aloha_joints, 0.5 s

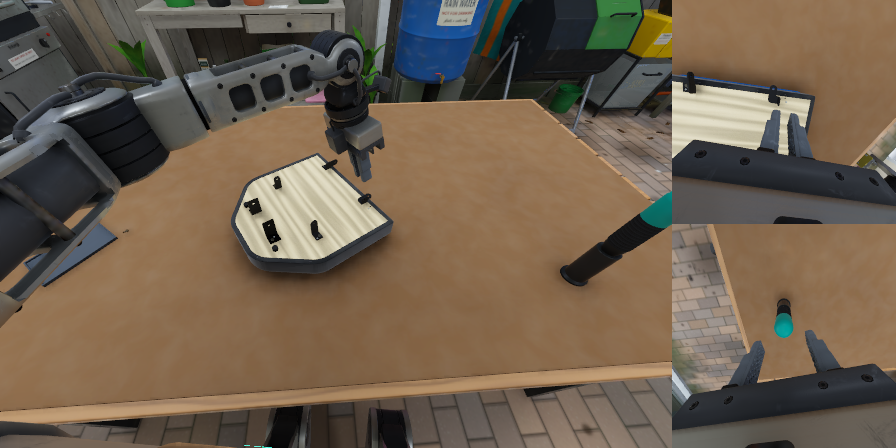R joints 122 74 -107 85 -82 104 -93, 415 -469 283, 0 1 -100, 97 24 0, 58. L joints 82 11 -80 67 -94 82 0, 532 -19 154, 4 -25 -97, -82 -56 11, 12. Torso joints 377. Base. Head 4 50. Camera 117 5 485, 64 4 -77, 7 -100 0
[1.435, 0.187, -1.391, 1.177, -1.647, 1.427, 0.008, 0.11, 2.133, 1.294, -1.876, 1.488, -1.432, 1.817, -1.623, 0.53, 0.377, 0.000, 0.000, 0.000, 0.069, 0.873]

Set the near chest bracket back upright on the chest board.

[1.454, -0.048, -1.509, 0.862, -1.695, 1.543, 0.033, 0.11, 2.138, 1.289, -1.870, 1.479, -1.432, 1.830, -1.626, 0.53, 0.377, 0.000, 0.000, 0.000, 0.067, 0.873]
